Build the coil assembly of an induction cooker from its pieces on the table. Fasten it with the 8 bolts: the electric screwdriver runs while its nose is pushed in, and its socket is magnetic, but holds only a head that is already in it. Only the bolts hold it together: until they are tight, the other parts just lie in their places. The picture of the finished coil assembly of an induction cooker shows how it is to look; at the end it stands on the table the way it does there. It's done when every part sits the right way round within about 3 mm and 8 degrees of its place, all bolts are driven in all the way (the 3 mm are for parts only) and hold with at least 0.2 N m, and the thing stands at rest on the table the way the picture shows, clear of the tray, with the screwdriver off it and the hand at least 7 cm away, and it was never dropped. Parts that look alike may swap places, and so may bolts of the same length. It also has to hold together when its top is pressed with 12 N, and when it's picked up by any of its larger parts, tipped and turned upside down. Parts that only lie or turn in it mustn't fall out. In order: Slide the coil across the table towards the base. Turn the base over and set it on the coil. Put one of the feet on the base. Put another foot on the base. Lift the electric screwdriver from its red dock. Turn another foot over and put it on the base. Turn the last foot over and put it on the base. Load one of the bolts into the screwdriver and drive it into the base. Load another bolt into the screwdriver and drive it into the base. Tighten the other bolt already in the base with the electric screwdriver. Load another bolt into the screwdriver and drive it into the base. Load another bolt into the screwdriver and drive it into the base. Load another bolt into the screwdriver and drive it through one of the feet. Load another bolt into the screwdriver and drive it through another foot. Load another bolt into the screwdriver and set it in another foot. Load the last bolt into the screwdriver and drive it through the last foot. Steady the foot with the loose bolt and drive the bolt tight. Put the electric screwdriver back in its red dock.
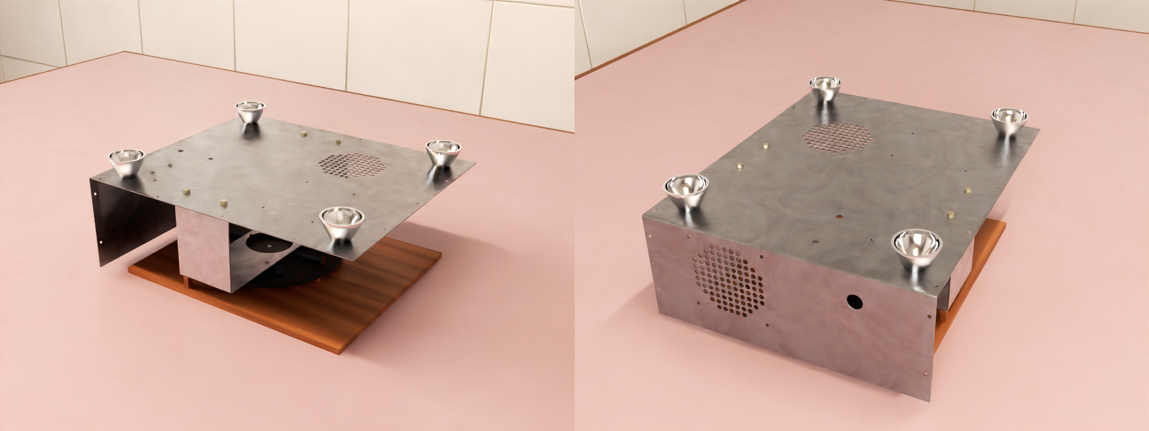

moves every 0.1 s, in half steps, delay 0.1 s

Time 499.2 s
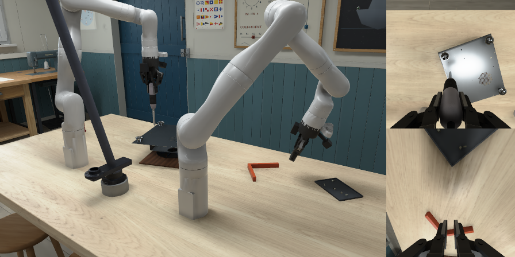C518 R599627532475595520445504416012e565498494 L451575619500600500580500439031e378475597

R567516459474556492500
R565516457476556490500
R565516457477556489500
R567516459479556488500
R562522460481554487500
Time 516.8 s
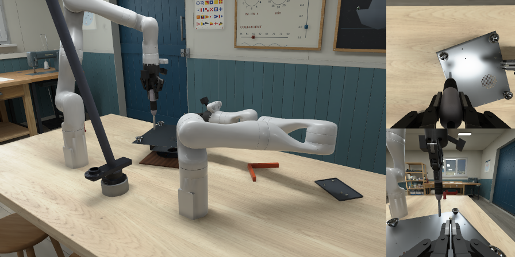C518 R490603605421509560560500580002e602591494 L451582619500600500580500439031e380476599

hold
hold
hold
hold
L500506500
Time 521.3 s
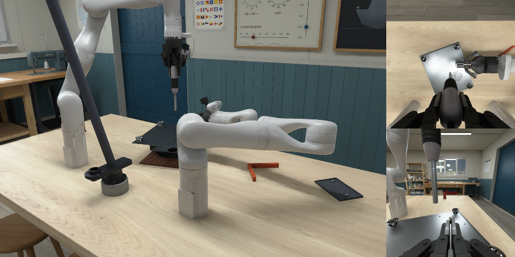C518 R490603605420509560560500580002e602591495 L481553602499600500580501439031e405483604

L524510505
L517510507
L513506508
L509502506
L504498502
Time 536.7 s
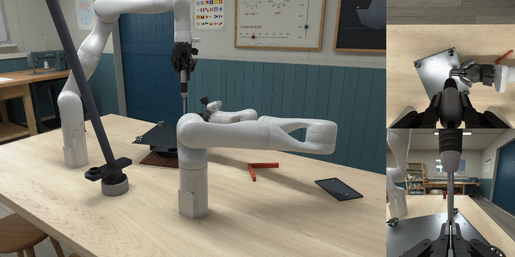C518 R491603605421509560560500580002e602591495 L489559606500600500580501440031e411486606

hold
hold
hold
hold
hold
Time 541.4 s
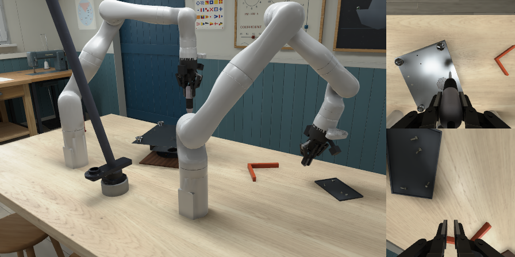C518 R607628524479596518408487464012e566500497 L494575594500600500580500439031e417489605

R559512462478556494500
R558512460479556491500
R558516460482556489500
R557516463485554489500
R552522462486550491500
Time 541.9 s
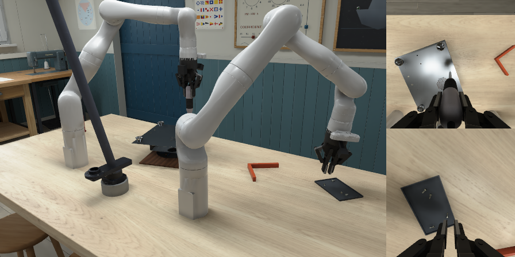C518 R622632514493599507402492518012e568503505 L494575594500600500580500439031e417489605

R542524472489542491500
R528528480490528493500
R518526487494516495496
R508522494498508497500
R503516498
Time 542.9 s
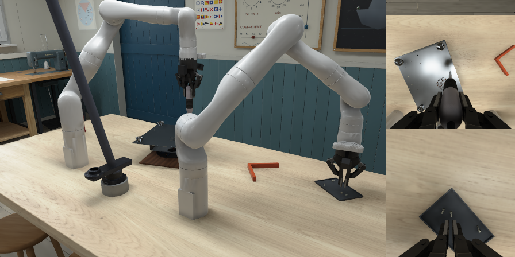C518 R631640508500600500411500546006e572509510 L494575594500600500580500439031e417489605

hold
hold
hold
hold
hold
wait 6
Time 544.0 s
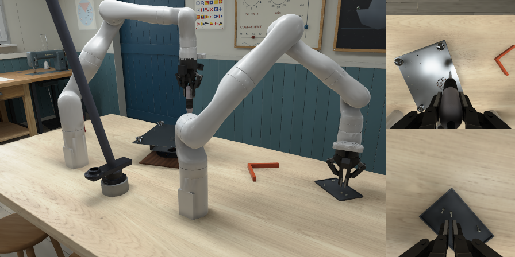C518 R631640508500600500411500546006e572509510 L494575594500600500580500439031e417489605

hold
hold
hold
hold
hold
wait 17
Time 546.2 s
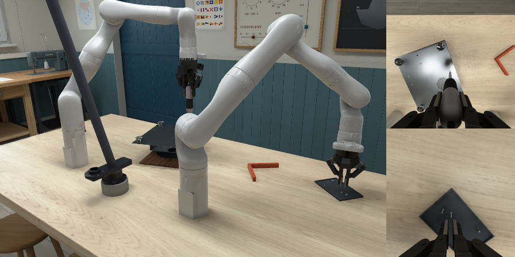C518 R631640508500600500411500546006e572509510 L494575594500600500580500439031e417489605

hold
hold
hold
hold
hold
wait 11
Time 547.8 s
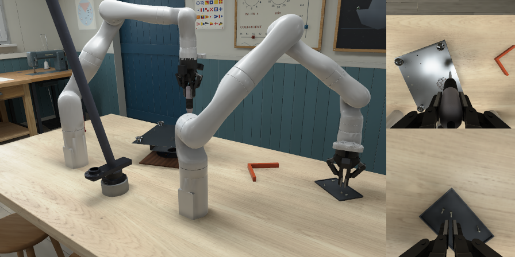C518 R631640508500600500411500546006e572509510 L494575594500600500580500439031e417489605

hold
R500504500 L500500500
R500510500500498500500 L498504501
R498518501500496500500 L498508501
R497520500500496500500 L500512500
R499520498 L499510498
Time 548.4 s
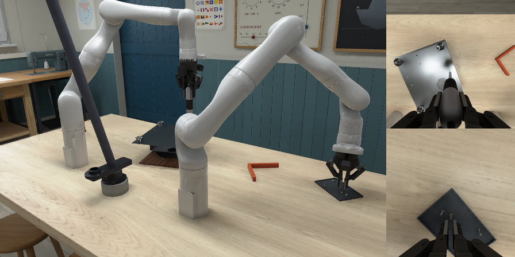C518 R631644508500600500410500544006e573510510 L494577594500600500580500440031e417489605

R499518498500498500500 L499508498
R500514500 L500504500
R502510499 L500502503
L498502501
L499500498
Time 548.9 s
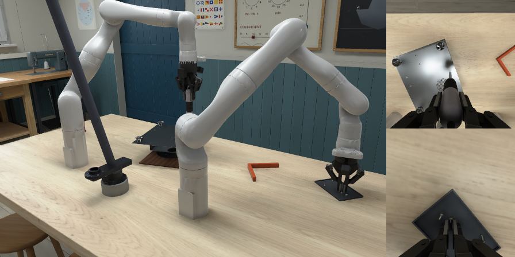C518 R631646508500600500410500543006e574512510 L494578594500600500580500439031e417489605

L499500496
R500504497500500500495 L502498496
L504500499
L504500502
L501500504
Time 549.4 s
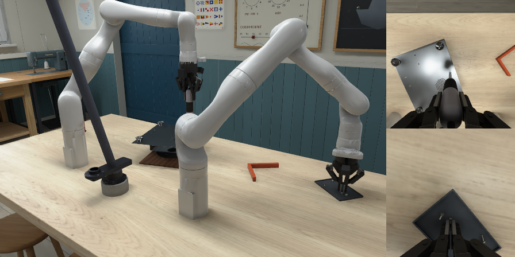C518 R631646508500600500410500543001e574512510 L495579594500600500580500439031e417489605

L498498504
L497498502
L496500498
L499500496
L502500496
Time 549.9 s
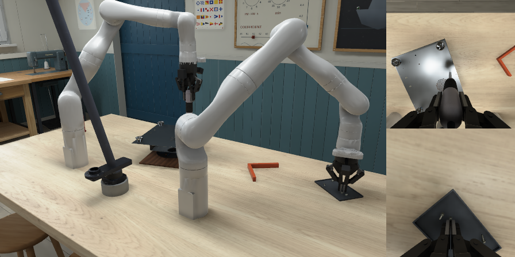C518 R631646508500600500410500543001e574512510 L494579594500600500580500440031e417489605

L504500499
L502500503
L501500504
L498498504
L498498501
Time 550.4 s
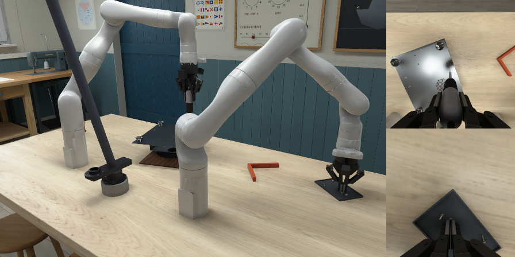C518 R631646508500600500410500543001e574512510 L494579594500600500580500439031e417489605

L499498498502500499500
hold
L502500499
hold
hold
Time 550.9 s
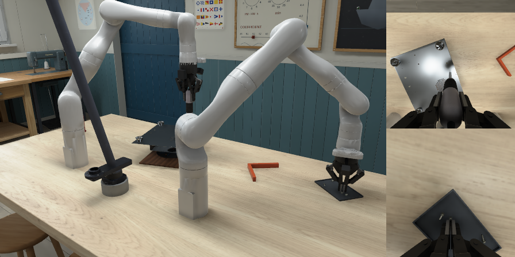C518 R631646508500600500410500543001e574512510 L494580594500600500580500439031e417489605

hold
hold
hold
hold
hold
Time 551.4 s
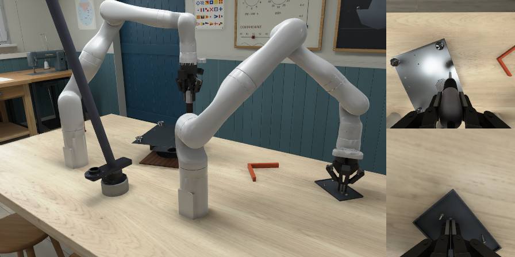C518 R631646508500600500410500543001e574512510 L494580594500600500580500439031e417489605

hold
hold
hold
hold
hold
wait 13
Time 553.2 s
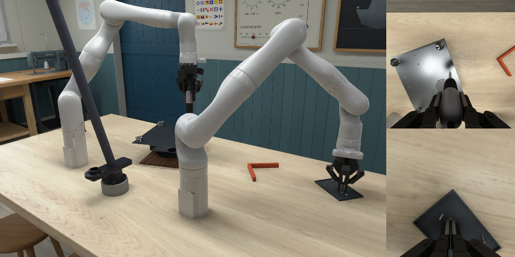C518 R631646508500600500410500543001e574512510 L494580594500600500580500439031e417489605

hold
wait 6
R499504498500500500505
R499498498 L500498503
R497492500 L500500503
R495478504501496502500 L498500501
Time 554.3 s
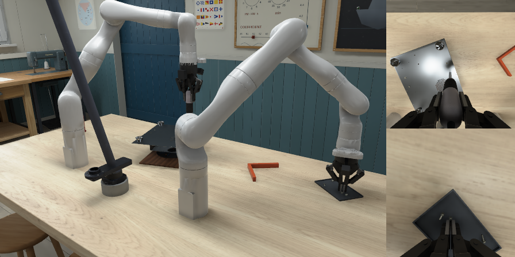C518 R631645507500600500410500543002e574511510 L494580594500600500580500439031e417489605

R491466509501490502500 L498500497
R481464514505478504500
R468468524509466509500 L502500496
R460472527511456509500 L504500499
R455476530514448509500 L504500502
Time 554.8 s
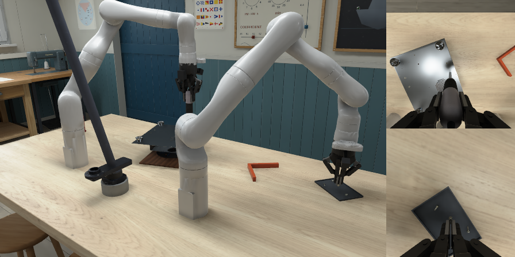C518 R624637512495600505402494520002e570505506 L494580594500600500580501439031e417489605

R451480531517446510500e497486455
R450480534520446510500 L500498503
R450482534521444509500 L498498501
R449484535520444508500 L497498500
R449484535522446506500
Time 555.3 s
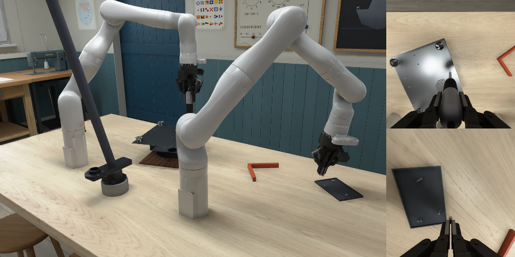C518 R612632520483597515405487472002e569502496 L494580594500600500580500439031e417489605

R449482535524446505500 L502500499
R450484534525448504500
R450482536527448503500 L504502502
R449482535530448503500 L502500503
R449482535531450502500 L498498504
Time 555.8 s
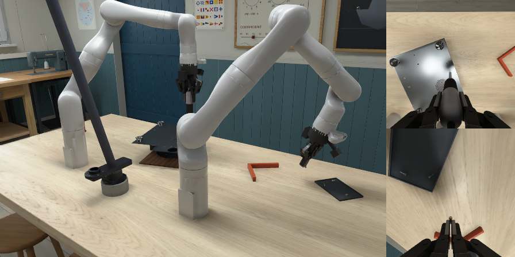C518 R599628529470592524431496428002e569501488 L494581594499600500579500439031e418490605

R450484534533452501500 L497500502
R450482534533452498500 L497500500
R451482531535452497500e511510460 L500500497
R449482532536452496500
R449484532538454495500 L503500500
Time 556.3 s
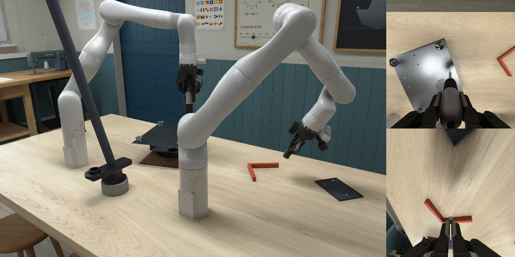C518 R585623538457584534471523407002e571503479 L494581594500600500580500439031e417489605

R447484533538454495500 L504500502
R446484534541454495500 L504504502
R447482536542456494500 L500508500
R447482536544458493500
R447480536545460490500e521530460 L498508501
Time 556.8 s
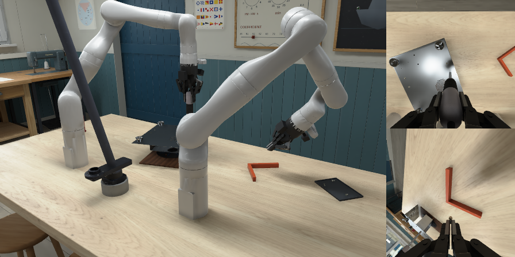C518 R571619547446572542512557419002e575508471 L494581594500600500580500439031e418489605

R446482534546460489500
R445482537551462488500 L500508500
R445482537551464488500
R447482536551466485500 L500508500
R447480536553466484500
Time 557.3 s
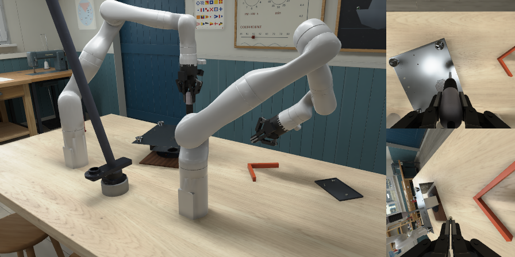C518 R557614557436558550543581461002e582518461 L494581594500600500580500439031e417489605

R448480538555466484500
R444480538557468483500
R444480538557470483500
R443480541559474482500
R442480540560476481500
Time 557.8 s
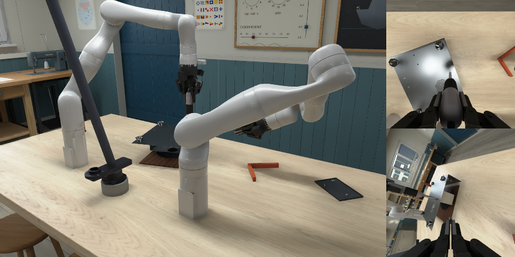C518 R542608568428542556560577519002e591537456 L494581594500600500580500440031e418489605

R441478538565478480500e535612484 L500508500
R443480537566480479500
R441480538565482477500
R439480539564484479500
R443482537559488479500
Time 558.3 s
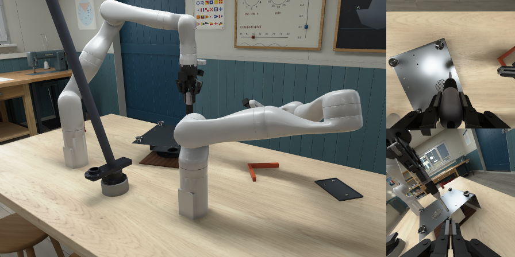C518 R525602580422520560563532571002e599567456 L494581594500600500580500440031e418489605

R452484532551492482500 L500508500
R465488523538494487500
R478492514526496491500
R489496505515498497500
hold
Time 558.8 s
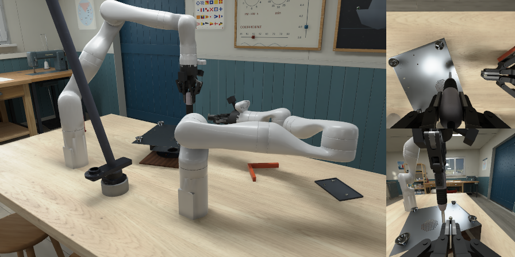C518 R516599585421509560561500580002e601585461 L494581594500600500580500440031e418489605

R501500502
hold
hold
hold
L500508500
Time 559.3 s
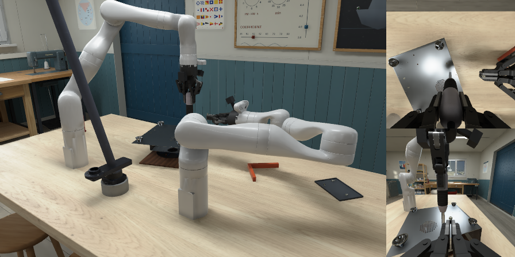C518 R516599585421509560561500579002e601585461 L494582594500600500580500440031e418489605

hold
hold
hold
hold
hold
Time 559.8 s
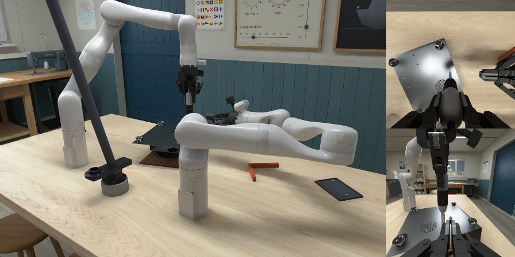C518 R516599585421509561561500579002e601585461 L494582594500600500580500440031e418489605

hold
hold
hold
L500508500
hold
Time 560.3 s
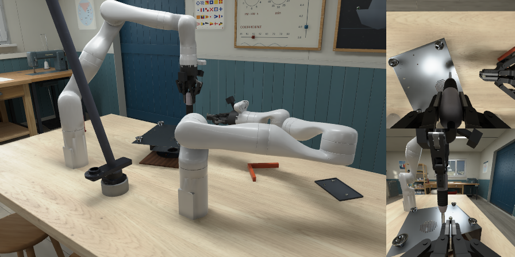C518 R516599585421509561561500579002e601585461 L494582594500600500580500440031e418489605

L498508501
hold
hold
L500508500
hold
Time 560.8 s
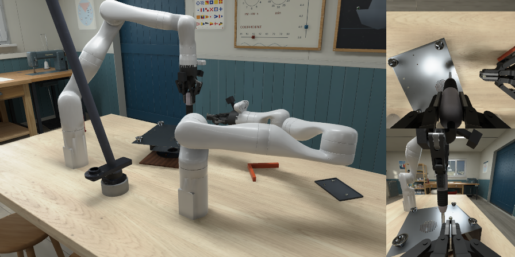C518 R516599585421509561561500579002e601585461 L494582594500600500580500440031e417489605

hold
hold
hold
L502508499
hold
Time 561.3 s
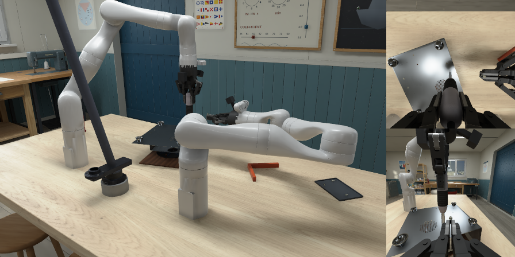C518 R516599585421509561561500579002e601585461 L494582594500600500580500440031e418489605

hold
hold
hold
hold
L500506500
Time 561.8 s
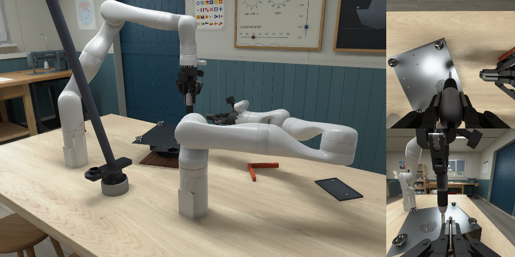C518 R516599585421509561561500579002e601585461 L494582594500600500580501440031e418489605

hold
hold
hold
L500508500
hold
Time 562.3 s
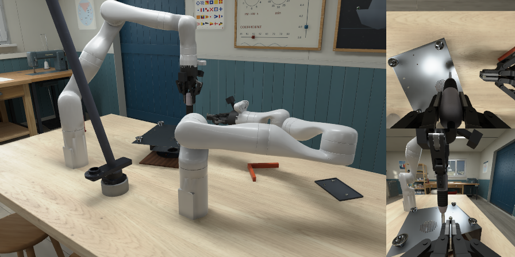C518 R516599585421509561561500579002e601585461 L494582594500600500580500440031e418489605

L500508500
hold
hold
L500508500
hold
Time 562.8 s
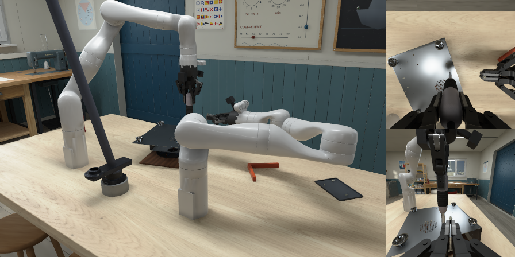C518 R516599585421509561561500579002e601585461 L494582594500600500580500440031e418489605

hold
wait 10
L500504500
L500500500
L500496500
R497500502 L498492501
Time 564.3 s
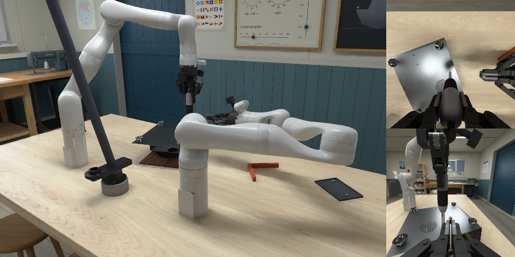C518 R516599585421509561561500579002e601585461 L494582594500600500580500440031e418489605

R489502508 L498480501
R473506517 L498464501
R456508532 L497448502
R441510545 L491442504
R428514554 L483426510
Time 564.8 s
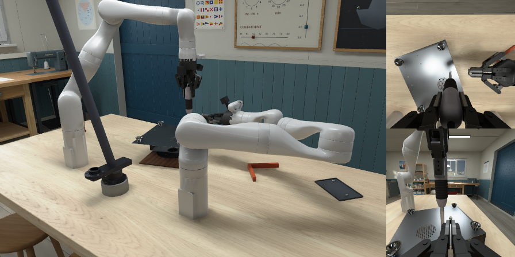C518 R506600593421509560560500580002e602587472 L493570595500600500580500439031e415488604

R425514557 L472420516
R432514552 L462422523e466484505
R446510542 L462436525
R463506527 L472456526
R481504514 L484478522
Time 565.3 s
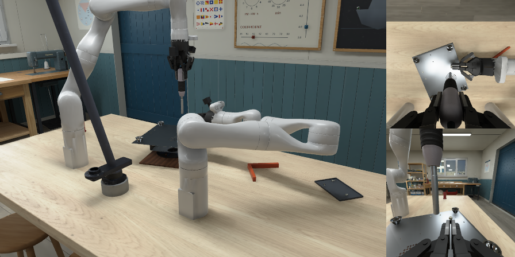C518 R492603604421509560560500580002e602590493 L485554600501600500579500439031e406484604

L499496518
R498500501 L509504513
L515508507
L514508505
L510506503
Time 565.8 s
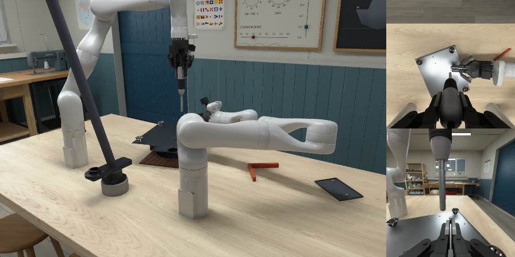C518 R491603605421509560561500579002e602591494 L487555604500600500580500439031e408485606

L505502504
hold
hold
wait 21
L501500502
L504502505
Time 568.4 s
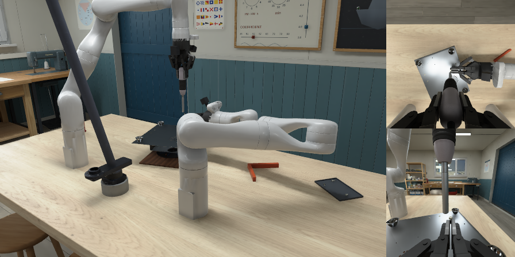C518 R491603605421509561561500579002e602591494 L487556604500600500580500439031e409485606

L506504505
L507506507
L506506505
L505504504
L503502500
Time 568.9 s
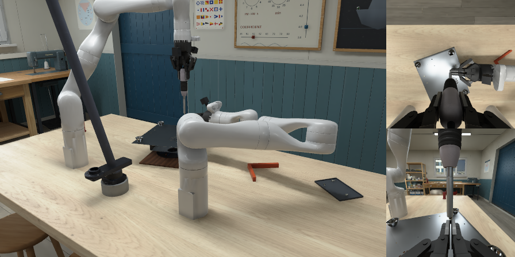C518 R491603605421509561561500579002e602591494 L489557605500600500580500439031e410486607

L500502500
hold
L498500501
hold
L499502498
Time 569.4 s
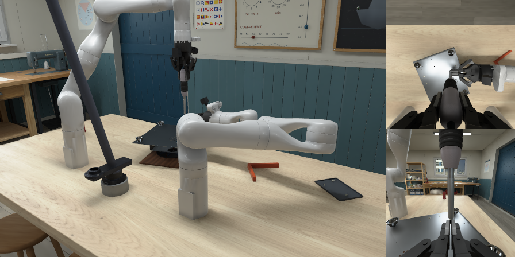C518 R491604605421509561561500579002e602591494 L489558606500600500580500439031e410486607

R500498500
hold
L502502499
L503504500
L501504502
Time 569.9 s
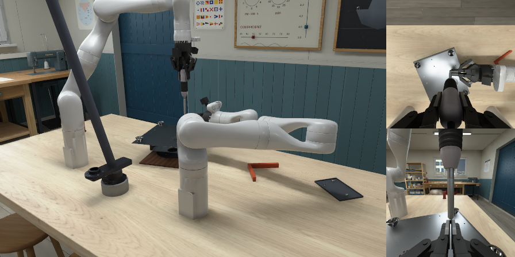C518 R491604605421509561561500579002e602590494 L489558605500600501580500439031e411486607

hold
L498506501
L500508500
L500508500
L500510500
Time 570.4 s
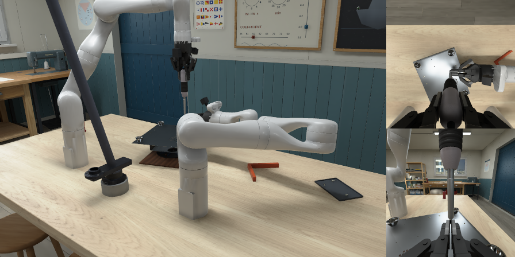C518 R491604605421509561561500579002e602590494 L489558606500600501580500439031e410486607

L502512499
hold
L502508499
hold
L501506502
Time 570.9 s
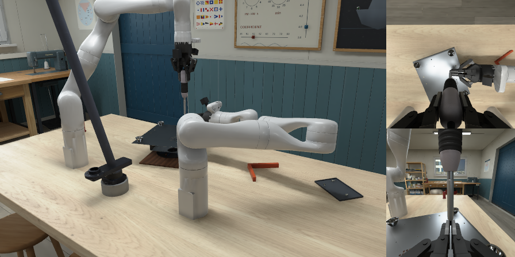C518 R491604605421509561561500579002e602590494 L489559605500600501580501439031e411486607

L501500502
hold
hold
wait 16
L500506500
L500508500
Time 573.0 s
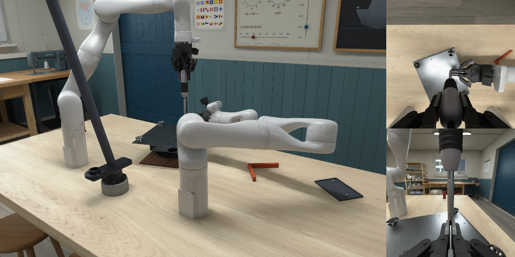C518 R491604605421509561561500579002e602590494 L489559605500600500580500439031e411486607

L503510500
L503510500
hold
hold
L500502500
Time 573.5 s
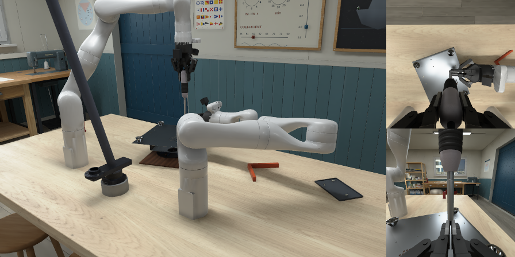C518 R491604605421509561561500579002e602590494 L489559605500600500580500439031e411486607

L498500501
hold
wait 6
R500498500
hold
hold
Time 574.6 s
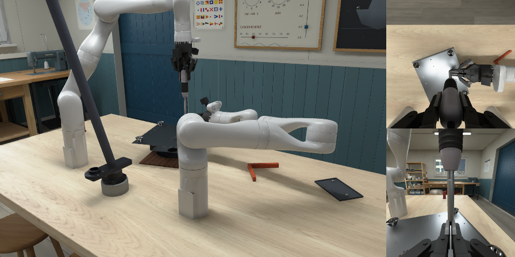C518 R491604605421509561561500579002e602590494 L489559605500600500580500439031e411486607

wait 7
L500502503
L498498501
L497492500
L493486497
R500500500499500498500 L492482496
R500500500495500494500 L493484493
